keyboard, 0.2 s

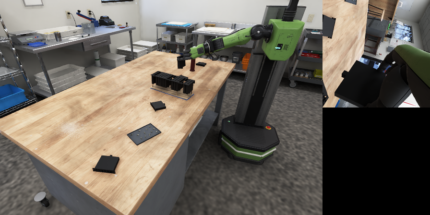R 131 341 1108, -78 37 50, -55 -4 -83, 49, tips 15 3 124, 15 89 125, 6 45 63, -10 43 56. Base. Camera 606, 0 54 84, 100 0 0

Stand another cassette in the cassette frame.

> f20 x15
